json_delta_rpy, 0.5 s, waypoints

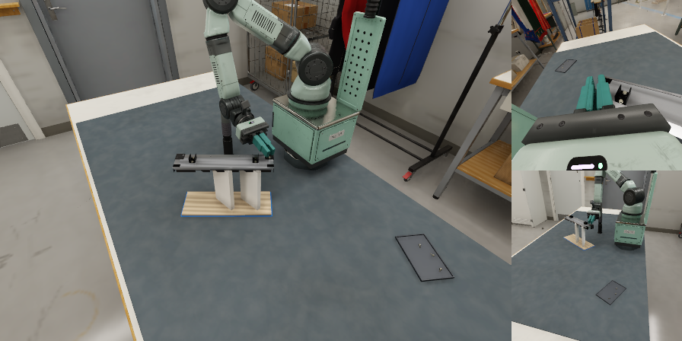R 287 117 973, -1 97 -26, 100 1 -1, 8. Camera 703 676 1482, -42 -64 -65, -84 55 0

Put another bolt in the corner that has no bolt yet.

{"arm": {"position": {"x": -30.3, "y": 82.3, "z": 30.6}, "rotation": {"roll": -8.2, "pitch": -5.5, "yaw": 21.3}, "grip": 0.24}}
